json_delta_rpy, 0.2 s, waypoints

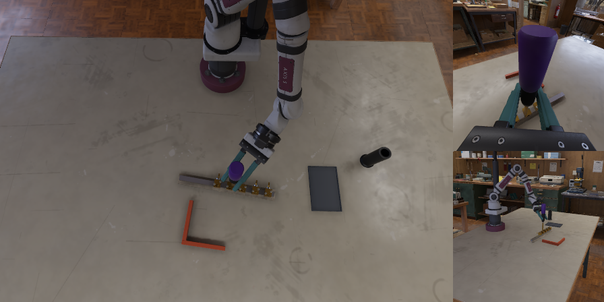R 446 28 149, 66 -55 -50, -64 -77 0, 29. Camera 559 9 781, -30 1 -95, -1 100 1

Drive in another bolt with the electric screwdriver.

{"arm": {"position": {"x": 0.2, "y": -1.5, "z": -0.9}, "rotation": {"roll": 0.7, "pitch": 0.1, "yaw": 0.0}, "grip": 0.00}}
